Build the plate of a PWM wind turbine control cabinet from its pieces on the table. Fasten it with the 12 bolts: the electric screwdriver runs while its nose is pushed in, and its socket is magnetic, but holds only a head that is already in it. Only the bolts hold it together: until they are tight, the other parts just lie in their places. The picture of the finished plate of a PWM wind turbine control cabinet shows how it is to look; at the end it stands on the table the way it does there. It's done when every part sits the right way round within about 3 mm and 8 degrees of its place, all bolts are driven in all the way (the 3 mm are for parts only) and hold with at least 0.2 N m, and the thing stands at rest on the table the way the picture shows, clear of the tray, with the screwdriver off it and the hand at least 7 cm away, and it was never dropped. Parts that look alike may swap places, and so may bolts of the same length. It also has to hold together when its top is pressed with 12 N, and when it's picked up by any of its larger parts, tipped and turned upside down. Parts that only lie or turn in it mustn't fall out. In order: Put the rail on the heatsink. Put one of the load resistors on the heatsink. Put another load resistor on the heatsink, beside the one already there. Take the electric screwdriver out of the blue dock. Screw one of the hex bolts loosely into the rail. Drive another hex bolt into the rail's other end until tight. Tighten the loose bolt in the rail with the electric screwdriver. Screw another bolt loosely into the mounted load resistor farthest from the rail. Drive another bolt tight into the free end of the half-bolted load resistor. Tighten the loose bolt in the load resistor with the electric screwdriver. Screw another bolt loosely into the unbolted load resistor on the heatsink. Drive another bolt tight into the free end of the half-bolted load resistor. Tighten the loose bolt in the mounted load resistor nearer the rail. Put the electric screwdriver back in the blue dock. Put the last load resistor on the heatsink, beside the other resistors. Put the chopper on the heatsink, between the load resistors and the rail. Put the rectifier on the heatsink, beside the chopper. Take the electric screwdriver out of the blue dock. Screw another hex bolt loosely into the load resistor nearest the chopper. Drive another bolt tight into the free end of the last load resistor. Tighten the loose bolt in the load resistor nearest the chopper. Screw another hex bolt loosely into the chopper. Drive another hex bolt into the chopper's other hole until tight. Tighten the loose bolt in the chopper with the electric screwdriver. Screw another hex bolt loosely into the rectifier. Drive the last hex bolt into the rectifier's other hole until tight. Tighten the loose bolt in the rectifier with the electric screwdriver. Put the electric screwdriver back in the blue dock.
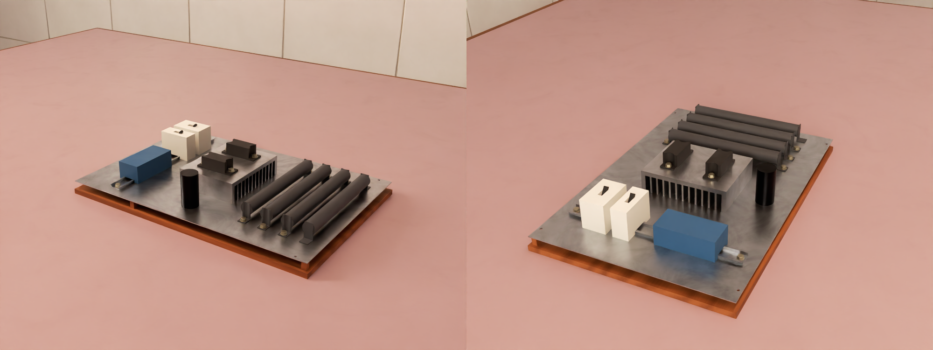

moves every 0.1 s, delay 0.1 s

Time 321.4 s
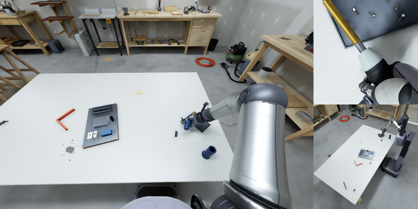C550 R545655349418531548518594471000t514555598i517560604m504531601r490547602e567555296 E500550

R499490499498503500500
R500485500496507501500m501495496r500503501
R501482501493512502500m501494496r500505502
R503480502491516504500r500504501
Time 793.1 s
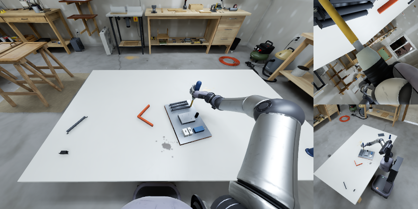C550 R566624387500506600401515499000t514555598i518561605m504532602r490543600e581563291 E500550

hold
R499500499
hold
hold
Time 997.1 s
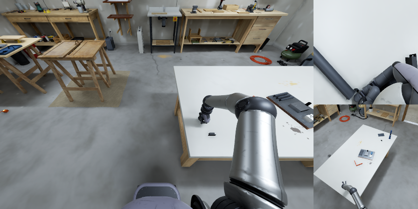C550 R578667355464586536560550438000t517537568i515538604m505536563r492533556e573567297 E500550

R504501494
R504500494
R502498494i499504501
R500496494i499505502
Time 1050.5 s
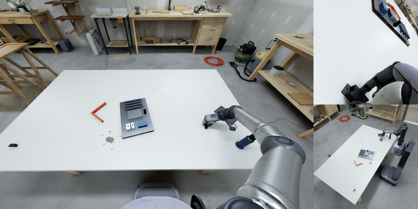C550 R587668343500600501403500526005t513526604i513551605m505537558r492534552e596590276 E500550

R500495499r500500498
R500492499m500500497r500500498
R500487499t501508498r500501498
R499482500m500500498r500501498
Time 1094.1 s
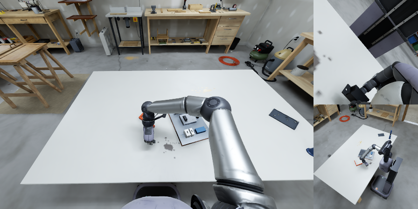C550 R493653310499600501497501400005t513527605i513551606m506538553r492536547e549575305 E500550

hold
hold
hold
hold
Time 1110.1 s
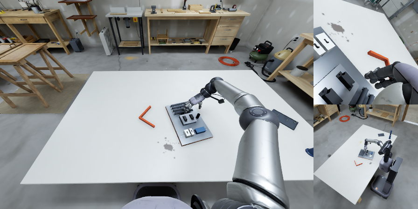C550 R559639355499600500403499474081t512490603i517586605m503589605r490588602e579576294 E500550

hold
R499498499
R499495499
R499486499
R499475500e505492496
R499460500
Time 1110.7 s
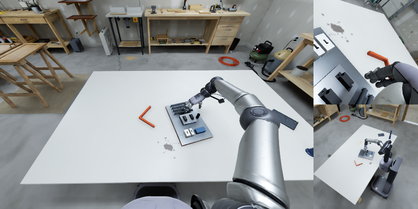C550 R559638355499600500403499474081t512489603i517586605m503589605r490590602e579575294 E500550

R500448500
R499439499
R498434498
R498432497
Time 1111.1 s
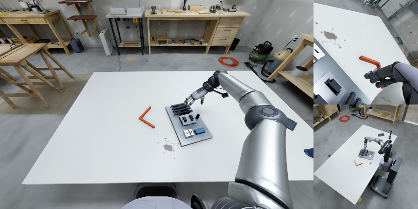C550 R559626356499600500403499474081t512489603i517586605m503589605r490590602e581571293 E500550

R499433497
R500441497e492480498
R500453497
R499469498
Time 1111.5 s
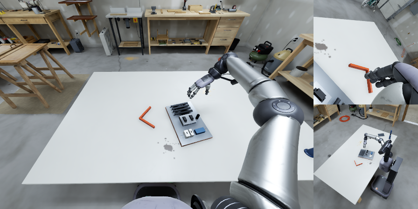C550 R559605355499600500403499474081t512489603i517586605m503589605r490590602e580562291 E500550

R499481499
hold
R499495499
hold
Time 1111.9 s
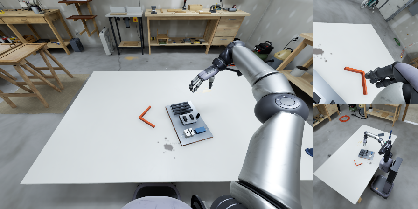C550 R559595355499600500403499474081t512489603i517586605m503589605r490590602e578559291 E500550

hold
R499499499
hold
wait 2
B499497500
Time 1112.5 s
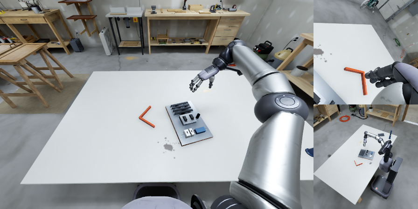C550 R559595355499600500403499474081t512489603i517587605m503589605r490590602e578558292 E500550

B498493500
B496488500
B494483500
B493477500
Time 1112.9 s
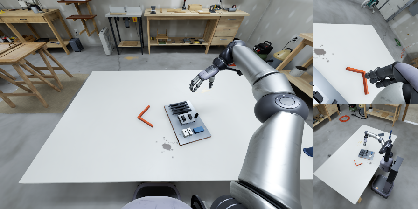C550 R559595355499600500403499474081t512489603i517587605m503589605r490590602e578558292 E500550

B492473500
B490469500
B489464500
B488460500
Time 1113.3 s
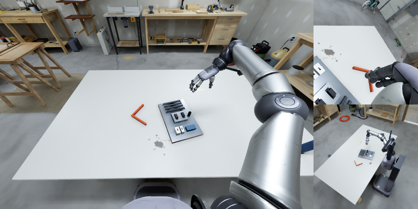C550 R559595355499600500403499474081t512489603i517587605m503589605r490590602e577558292 E500550

B486456500
B485453499
B484449499
B483445500
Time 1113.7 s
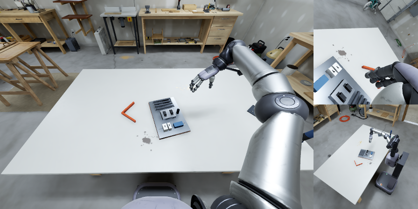C550 R559595355499600500403499474081t512489603i517587605m503589605r490590602e576558292 E500550

B482442500
B481440500
B480437500
B480435500
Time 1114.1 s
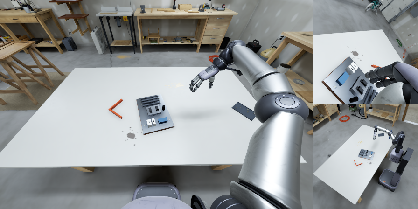C550 R559595355499600500403499474081t512489603i517588605m503589605r490590602e575558292 E500550

B479433500
B479432500
B478430499
B478430499
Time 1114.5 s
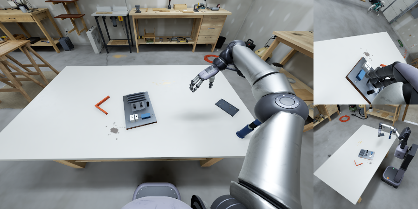C550 R559595355499600500403499474081t512489603i517588605m503589605r490590602e574558293 E500550

B478429500
B478429500
B478429500
B478429500
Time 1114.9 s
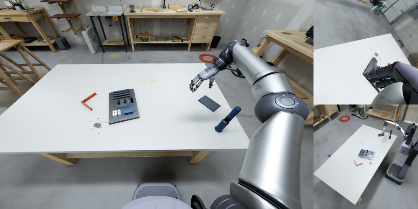C550 R559595355499600500403499474081t512489603i517588605m503589605r490590602e574558293 E500550

B478430500
B478432499
B479433499
B480435500
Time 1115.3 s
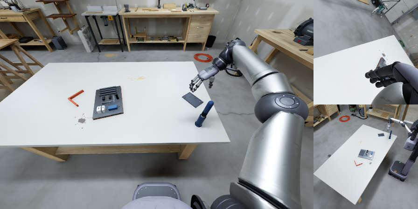C550 R559595355499600500403499474081t512489603i517588605m503589605r490590602e574558293 E500550

B480437500
B481439500
B482442500
B483445500
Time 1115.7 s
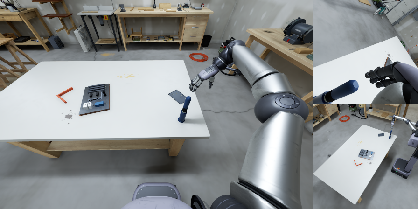C550 R559595355499600500403499474081t512489603i517588605m503589605r490590602e575558293 E500550

B484449500
B485452500
B486456499
B487460499
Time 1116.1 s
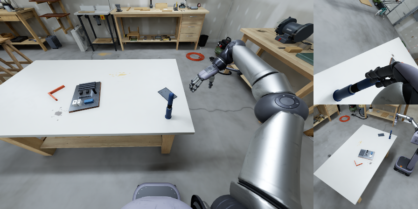C550 R559595355499600500403499474081t512489603i517588605m503589605r490590602e576558292 E500550

B489464500
B490468500
B491473500
B493478500
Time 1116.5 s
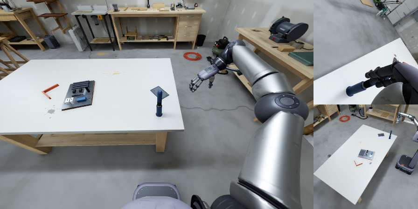C550 R559595355499600500403499474081t512489603i517588605m503589605r490590602e576558292 E500550

B495482500
B496487500
B497492500
hold
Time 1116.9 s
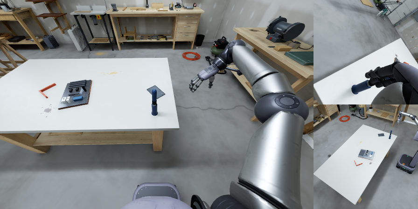C550 R559595355499600500403499474081t512489603i517588605m503589605r490590602e577558292 E500550

hold
hold
hold
hold
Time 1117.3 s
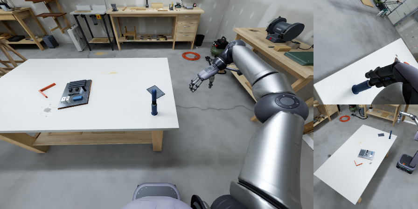C550 R559595355499600500403499474081t512489603i517588605m503589605r490590602e578558291 E500550

hold
hold
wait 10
Re498496500
hold
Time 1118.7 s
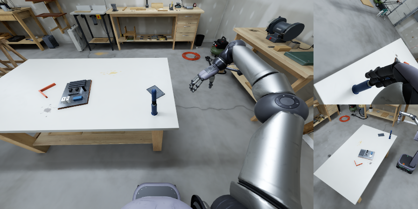C550 R559595355499600500403499474081t512489603i517588605m503589605r490590602e578558292 E500550

Re495490499
Re494488500
hold
hold
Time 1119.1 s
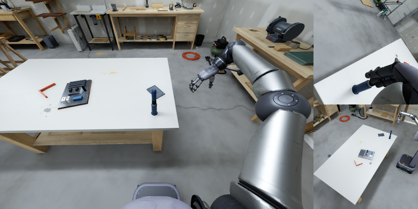C550 R559595355499600500403499474081t512489603i517588605m503589605r490590602e577556291 E500550

hold
hold
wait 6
R497501499502500500500
R492504498505501500500
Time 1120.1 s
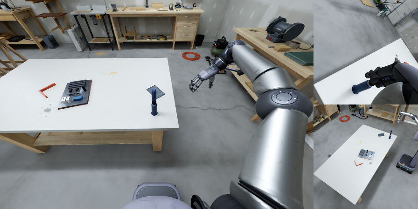C550 R559595355499600500403499474081t512489603i517588605m503589605r490590602e576555291 E500550

R485508497510501501500
R478512495515501501500
R472515494520501502500
R468517493523502503500
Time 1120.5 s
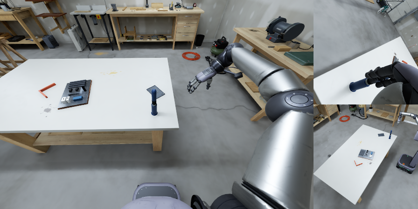C550 R556598355499600508403501475081t512489603i517588605m503589605r490590602e581553287 E500550

R465518493524502503500
R465519493525502503500
R464520493525502503500
R465521493525502503500
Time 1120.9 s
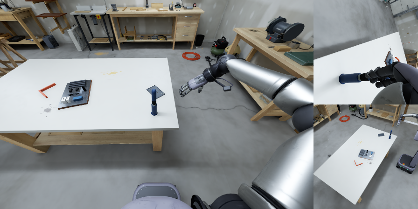C550 R545604354497594533403505478081t512489603i517588605m503589605r490590602e590552278 E500550

R465522493525502503500
R464521494525502503500
R464521494525502503500
R463520495525501503500
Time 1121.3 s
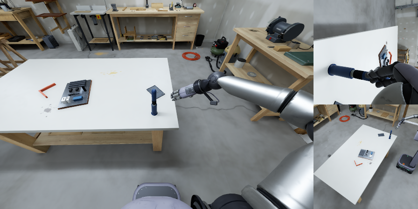C550 R535611353496582558402508482081t512489603i517588605m503589605r490590602e594553274 E500550

R463520495525501502500
R464521495525501502500
R464521495526501502500e459472525
R465522496526502502500
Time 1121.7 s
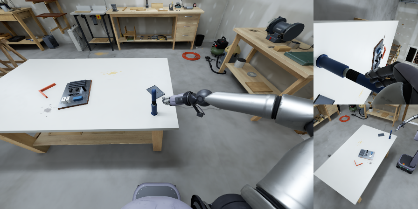C550 R523617353495563578402510486081t512489603i517588605m503589605r490590602e590550276 E500550

R466522497526502501500
R467523497525503501500e451505539
R467523496525503501500
R468523496525503501500
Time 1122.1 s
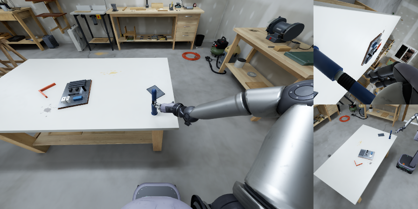C550 R512623352495539592401512490081t512489603i517588605m503589605r490590602e575544287 E500550

R470521496523502500500
R474518496519502500500
R480513496515501500500
R487508497
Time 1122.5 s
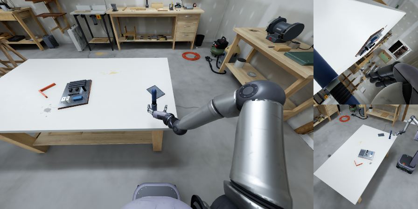C550 R503630351498515599401513496081t512489603i517588605m503589605r490590602e563554298 E500550

R493504498505500500500
hold
hold
R499500499
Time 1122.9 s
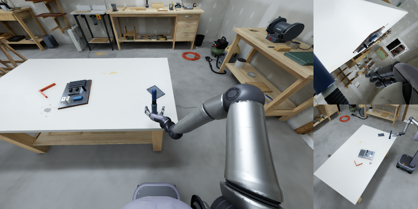C550 R499632351498507600401513497081t512489603i517588605m503589605r490590602e560558300 E500550

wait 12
R499499500
R499499502
R499499509
R499499518
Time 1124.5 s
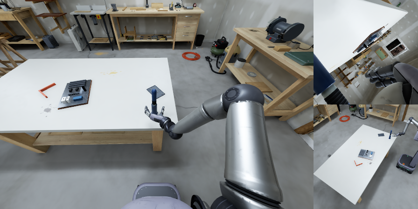C550 R499632351498507600401513497081t512489603i517588605m503589605r490590602e560559300 E500550

R498500526499501500500e498504502
R498500532
R498500536
R499500538499500500500
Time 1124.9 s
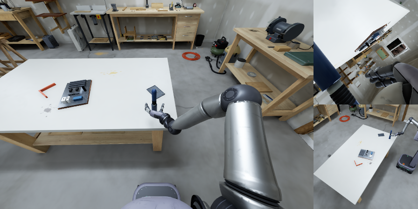C550 R499632358499508600401513498081t512489603i517588605m503589605r490590602e559560301 E500550

R499499538
R499499536499500500500
R499500532
R499500527
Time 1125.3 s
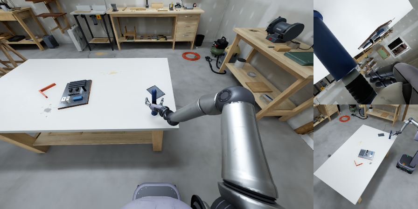C550 R499633370499508600401513498081t512489603i517588605m503589605r490590602e556562302 E500550

R499500520e497508502
R500500515
R500499512
R500499510
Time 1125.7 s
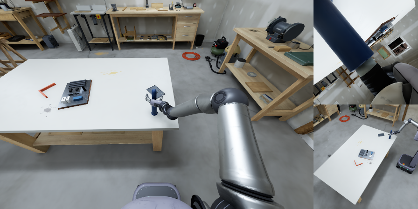C550 R499633378499509600401513498081t512489603i517588605m503589605r490590602e555564303 E500550

R499499507
R499500505
hold
R500500503
